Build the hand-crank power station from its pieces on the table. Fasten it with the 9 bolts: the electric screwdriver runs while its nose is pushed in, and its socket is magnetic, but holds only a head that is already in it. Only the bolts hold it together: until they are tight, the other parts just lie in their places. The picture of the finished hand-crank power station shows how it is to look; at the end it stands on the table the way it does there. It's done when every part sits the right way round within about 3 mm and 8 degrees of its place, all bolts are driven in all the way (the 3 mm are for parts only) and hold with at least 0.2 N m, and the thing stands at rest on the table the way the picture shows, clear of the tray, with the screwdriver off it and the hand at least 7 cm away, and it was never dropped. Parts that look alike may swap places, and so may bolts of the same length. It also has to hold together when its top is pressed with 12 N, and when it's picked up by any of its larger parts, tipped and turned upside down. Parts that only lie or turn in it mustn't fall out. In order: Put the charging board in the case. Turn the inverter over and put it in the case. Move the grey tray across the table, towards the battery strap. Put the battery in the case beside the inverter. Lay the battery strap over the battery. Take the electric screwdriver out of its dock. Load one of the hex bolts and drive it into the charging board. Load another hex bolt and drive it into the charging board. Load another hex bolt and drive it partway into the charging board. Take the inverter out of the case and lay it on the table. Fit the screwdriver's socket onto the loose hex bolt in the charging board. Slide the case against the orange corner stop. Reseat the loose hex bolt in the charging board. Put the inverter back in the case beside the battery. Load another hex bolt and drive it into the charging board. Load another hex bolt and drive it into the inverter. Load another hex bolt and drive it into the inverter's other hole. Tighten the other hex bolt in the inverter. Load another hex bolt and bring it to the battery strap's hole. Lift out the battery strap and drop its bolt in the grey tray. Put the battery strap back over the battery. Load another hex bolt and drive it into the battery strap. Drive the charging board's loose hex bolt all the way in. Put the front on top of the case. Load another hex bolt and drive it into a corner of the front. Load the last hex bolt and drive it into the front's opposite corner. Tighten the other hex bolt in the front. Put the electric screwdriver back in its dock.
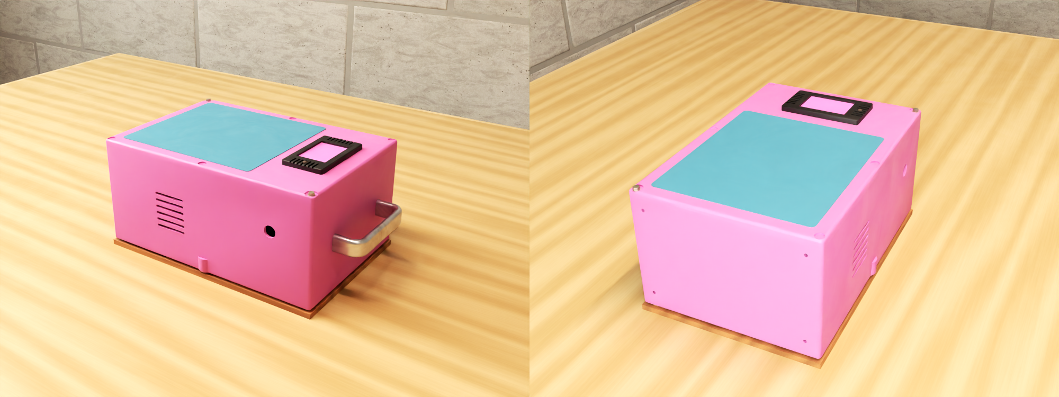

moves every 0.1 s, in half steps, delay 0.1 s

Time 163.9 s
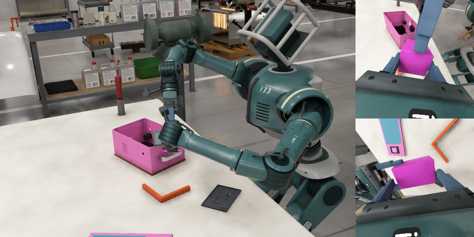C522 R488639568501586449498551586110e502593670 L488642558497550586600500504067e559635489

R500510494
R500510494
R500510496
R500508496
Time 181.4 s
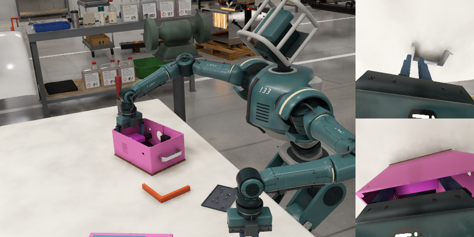C522 R437693666499600499575501566106e502615699 L539687472500600501600500501019e613624479

R502500500502500500514
hold
R502500500500500500500
R500502500
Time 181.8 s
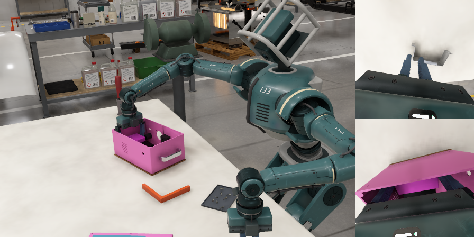C522 R437692666499600500575501566110e502614699 L539687472500600501600500501019e613624479

R500500500
R500496500
R502488500
R502478500
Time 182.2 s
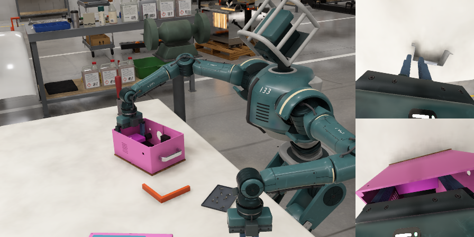C522 R437692666499600500575501566110e502614699 L539687472500600501600500501019e613624479

R500468500
R500462498
R500460498
R502470498
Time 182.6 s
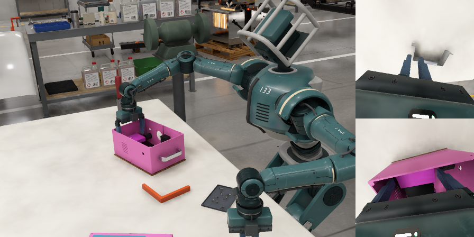C522 R437685666499600500575501566110e503612700 L539687472500600501600500501019e613624479

R500480500
hold
hold
R500500500
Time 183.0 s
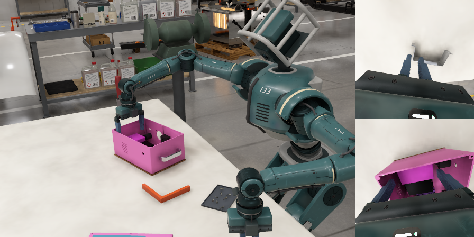C522 R437681666499600500575501566110e504610700 L539687472500600501600500501019e613624479

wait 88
L500506498
L498512498498498500500
L498524498498498502500
L498534496
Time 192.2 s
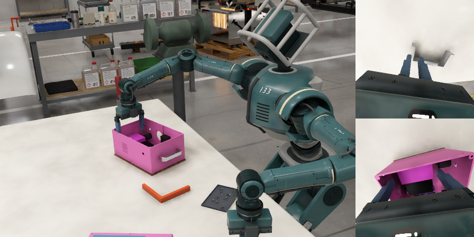C522 R437681666499600500575501566110e504610700 L539689472499600500600501502019e613624479

L500538496
L500536498
L500530498
L500526500
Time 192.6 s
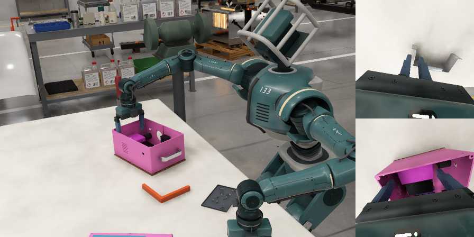C522 R437681666499600500575501566110e504610700 L539697471499600500600501502019e612625479

L500520500
L500512500
L500506500
hold
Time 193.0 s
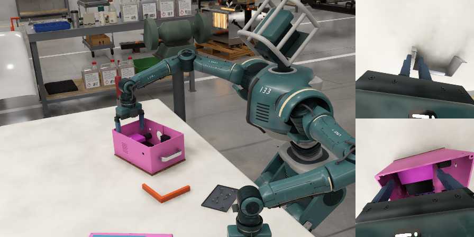C522 R437681666499600500575501566110e504610700 L539700471499600500600501502019e611626479

hold
L498500500500500500481
hold
hold
hold
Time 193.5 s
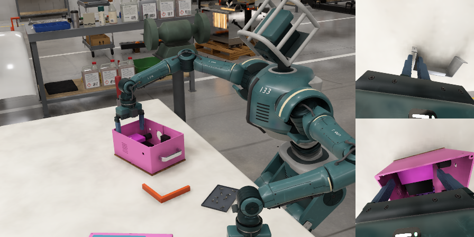C522 R437681666499600500575501566110e504610700 L538701471499600500600501502010e611626479

hold
L500494500
L500488500
L500476500
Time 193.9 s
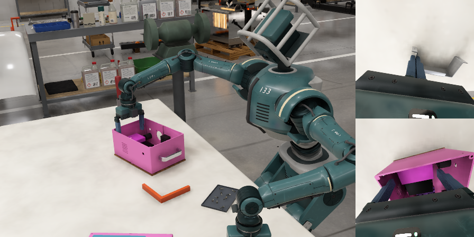C522 R437681666499600500575501566110e504610700 L538700471499600500600501502001e611626479

L500466500
L500460500
L500462500
L500472500
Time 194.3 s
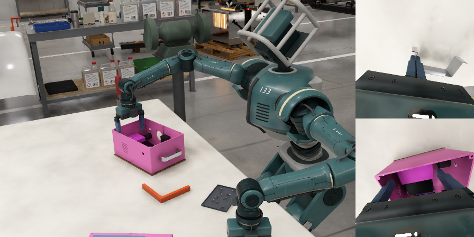C522 R437681666499600500575501566110e504610700 L538694471499600500600501502001e612625479

L500482502
L500490502
hold
hold
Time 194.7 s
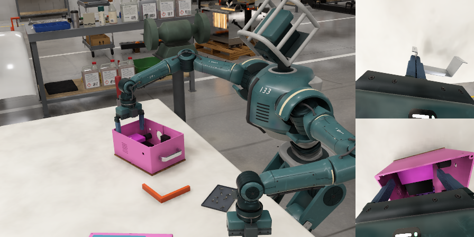C522 R437681666499600500575501566110e504610700 L538689472499600500600501502001e613624479

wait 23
R500498500 L500498502
R500492500 L496494512500504500500
R500482498500500500460 L489490526500512502500
R502464498500498500460 L482486549502524504500
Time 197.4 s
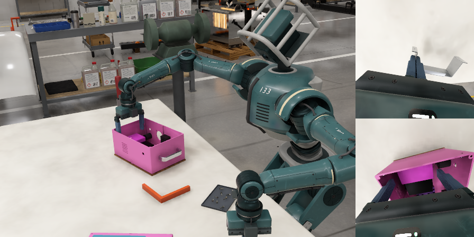C522 R437681666499600500575501566110e504609700 L538689473499600500600501501001e613624479

R504448496498496498460 L475480569502534504500
R511442486492488494460 L469476587502542506500
R517446471488476490460 L467474593502546506500
R526458453481462483500 L466474595502546508500
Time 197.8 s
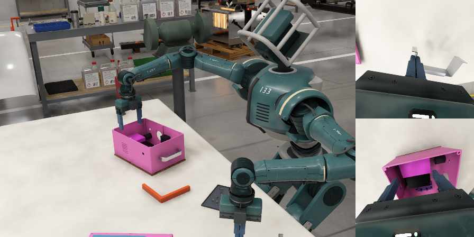C522 R439671664501600497572501569084e505606700 L533685486495600502597505478001e610625479

R530470439475452481500 L469474593500546508500
R534480433469448479500 L466474595500548508500
R535482431465446481500 L464472595500546508500
R535480431461448485500 L465470593500546508500
